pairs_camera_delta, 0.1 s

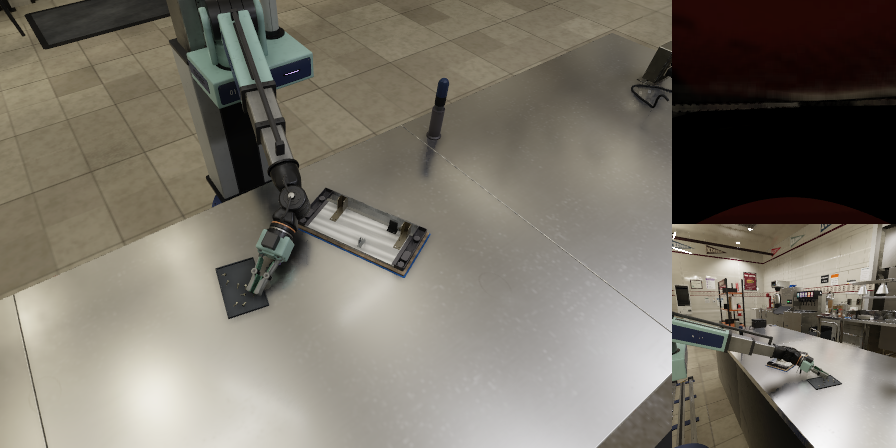R -187 148 1033, -37 88 -29, 92 30 -27, 6. Base. Camera 1647, -1 -67 -74

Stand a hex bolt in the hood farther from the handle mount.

position x=+0 y=+0 z=+0 rotation rx=+0.0 ry=+0.4 rz=+0.0 grip=+1
